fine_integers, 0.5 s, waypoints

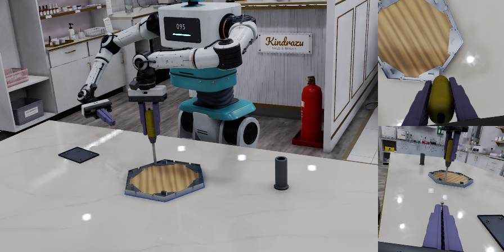R 364 -250 81, 17 96 -23, 99 -17 0, 2. L 447 115 141, 0 1 -100, 50 -87 -1, 34. Base. Camera 1464 1359 721, -66 -68 -34, -70 71 -7
36428,-24952,8089,-15235,-12768,-11946,162,44721,11540,14122,-30261,-8025,-67,3385,0,0,0

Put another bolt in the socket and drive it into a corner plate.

36451,-24937,8070,-15224,-12771,-11953,0,44578,11475,14120,-30092,8883,24,2394,6,0,0
